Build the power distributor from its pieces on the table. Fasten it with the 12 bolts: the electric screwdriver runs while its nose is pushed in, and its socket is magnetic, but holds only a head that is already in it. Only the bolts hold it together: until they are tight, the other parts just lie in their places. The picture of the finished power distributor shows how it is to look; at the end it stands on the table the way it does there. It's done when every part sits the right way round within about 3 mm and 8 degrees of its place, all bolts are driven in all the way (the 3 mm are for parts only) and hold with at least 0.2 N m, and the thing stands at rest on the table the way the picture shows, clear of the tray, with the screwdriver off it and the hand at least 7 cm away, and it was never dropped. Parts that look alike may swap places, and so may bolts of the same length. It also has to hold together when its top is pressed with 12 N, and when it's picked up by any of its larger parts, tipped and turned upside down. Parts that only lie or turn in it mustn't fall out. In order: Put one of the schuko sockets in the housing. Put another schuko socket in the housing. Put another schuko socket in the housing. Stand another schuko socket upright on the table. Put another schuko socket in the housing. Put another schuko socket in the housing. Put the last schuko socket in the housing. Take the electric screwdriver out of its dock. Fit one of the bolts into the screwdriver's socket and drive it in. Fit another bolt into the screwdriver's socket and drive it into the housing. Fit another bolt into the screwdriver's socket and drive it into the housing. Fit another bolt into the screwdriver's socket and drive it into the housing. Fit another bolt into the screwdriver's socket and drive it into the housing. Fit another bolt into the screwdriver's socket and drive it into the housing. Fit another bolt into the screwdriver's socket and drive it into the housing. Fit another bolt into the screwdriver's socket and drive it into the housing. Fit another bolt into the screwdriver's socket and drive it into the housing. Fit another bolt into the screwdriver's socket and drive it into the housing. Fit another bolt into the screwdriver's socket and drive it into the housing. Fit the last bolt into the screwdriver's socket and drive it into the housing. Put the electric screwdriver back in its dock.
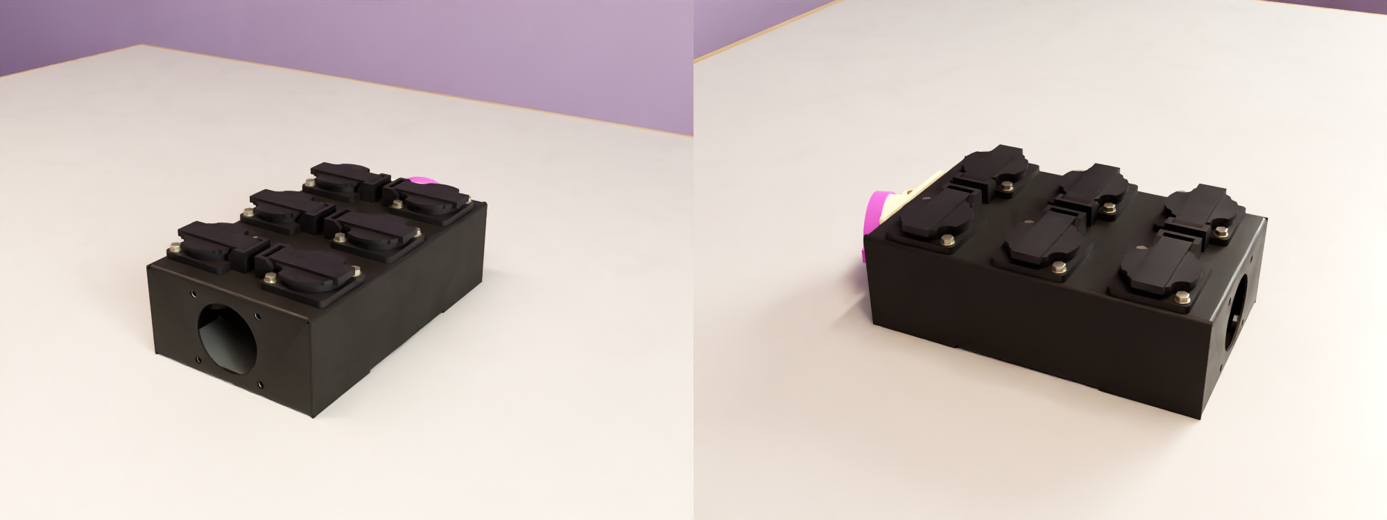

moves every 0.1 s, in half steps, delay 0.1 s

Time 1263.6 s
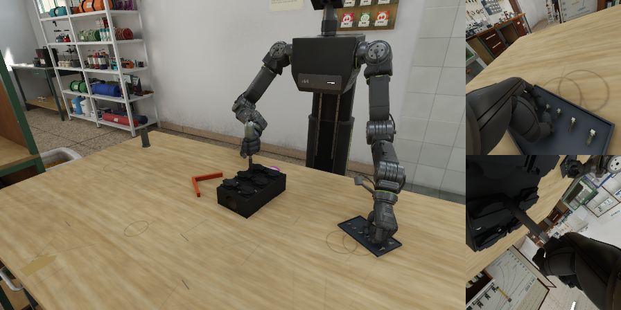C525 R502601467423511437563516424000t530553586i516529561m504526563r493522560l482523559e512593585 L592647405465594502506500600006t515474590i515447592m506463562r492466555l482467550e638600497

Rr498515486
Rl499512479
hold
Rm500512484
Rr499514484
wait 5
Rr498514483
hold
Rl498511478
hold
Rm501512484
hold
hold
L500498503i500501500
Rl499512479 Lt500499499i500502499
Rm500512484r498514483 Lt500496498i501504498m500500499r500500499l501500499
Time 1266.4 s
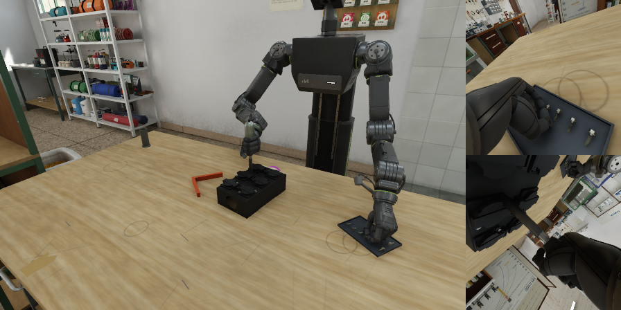C525 R502601467423511437564516424000t530553586i516529561m504526563r493522559l482523558e512593585 L592647405465594502506500600000t515467589i516454590m506463555r492466550l482467546e638600497

Lt500503502i500498502m500500501r500499499l500499500
Lt499504502i499496502m500500503r500499502l500499502
Rr498515484 Lt499501501i499499501m499500505r500500503l500500503
Lm499500505l500500502
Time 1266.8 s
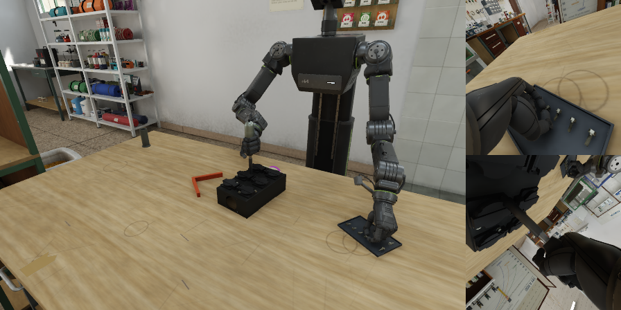C525 R502601467423511437563516424000t530553586i516529561m504526563r493522559l483523559e512593585 L592647405465594502506500600000t515470590i515451592m506464558r492466551l482466547e638600497

L501500502t500496500i501504500m500500505r500501504l500501503
Lt500495500i501505500
Rm500512483 L500500503i501505500
Rl499512479 Lt500501500i500501500
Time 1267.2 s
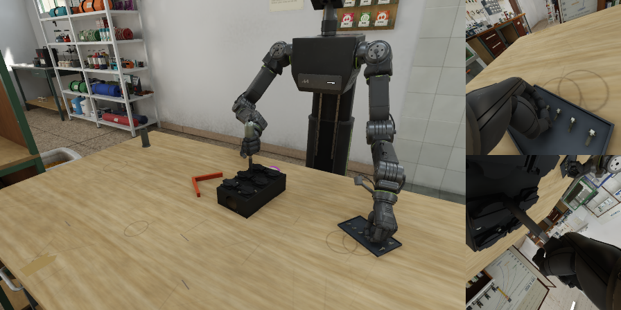C525 R502601467423511437563516424000t530553586i516529561m504526563r493522559l483523559e512593585 L592647405465594502506500600000t514466591i516455592m506464563r492467555l482467550e638600497

Lt500499499i500502498m500500499
Rr498515485 Lt501497498i501504497m500500497r500500498l500499498
Ll501500498
Lt501496498m500500497r500500497l501500498
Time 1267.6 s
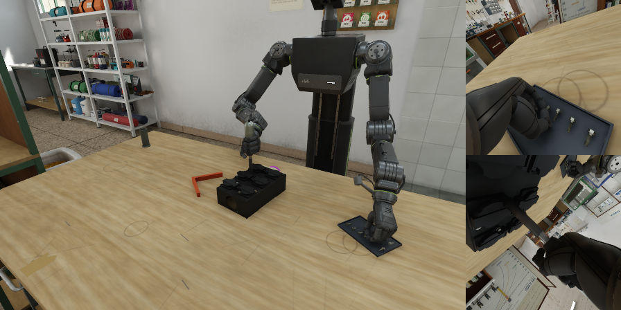C525 R502601467423511437563516424000t530553586i516529561m504526563r493522559l483523559e512593585 L592647405465594502506500600000t515467590i516455591m506464560r492467554l482467548e638600497

Rl498511479 Lm500500497l500500498
Lr500500498
L501498502i500503499m500500498r500499498
Lm500499498l500499499
Ll500499499
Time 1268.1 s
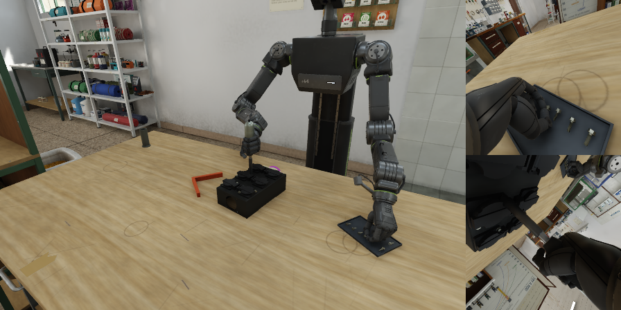C525 R502601467423511437563516424000t530553586i516529561m504526563r493522559l482523559e512593585 L592647405465594502506500600000t515466590i516455591m506463557r492466551l482467546e638600497

Rm501512484 Lr500499499l500499499
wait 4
Rm500512484
Rl500512478 L501496502i500503498m500500499r499500499l500500499
L501492502t500497499
